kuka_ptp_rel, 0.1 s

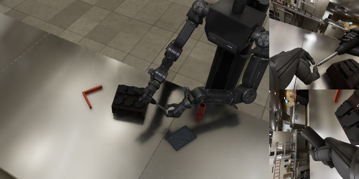R joints 37 5 -26 78 0 -32 152, 731 -50 228, 72 65 24, 62 -45 -64, 0, tips 30 55 86, 16 30 60, 5 28 60, -7 25 56, -18 24 55. L joints 30 14 -35 91 18 -49 88, 626 11 109, 29 -80 -53, -89 -43 16, 2, tips 15 -28 90, 15 -50 92, 6 -37 61, -8 -34 55, -17 -33 50. Torso joints 698. Base. Camera 1361 515 1326, -45 -46 -76, -71 71 0

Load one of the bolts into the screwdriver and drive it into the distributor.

R: PTP_REL {A1 0.86, A2 0.63, A3 -0.04, A4 -0.05, A5 1.27, A6 -0.45, A7 -0.43}
L: GRIP(2.3)
L: SET_middle({middle_x 0.0, middle_y 0.1, middle_z 1.4})
